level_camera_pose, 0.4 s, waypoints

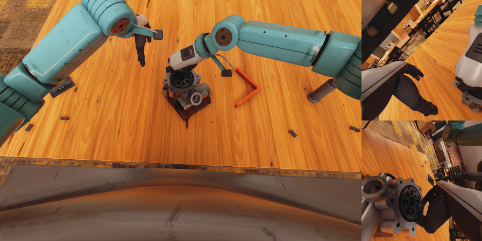R -5 477 396, -11 93 36, -98 -4 -19, 0, tips 18 36 107, 19 54 108, 6 45 63. L -112 398 412, -1 100 0, -4 0 -100, 80, tips 15 1 125, 24 -94 126, 6 -94 125. Base. Head 3 66. Camera 593, 0 92 40, 100 0 0
R499619349489593536402496481000t500500500i500500500m500500500 L472600353499600500496500400080t500500500i500500500m500500500 B500500500 E500500

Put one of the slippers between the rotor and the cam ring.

R499620349490593536402497481000t500499500i500501500
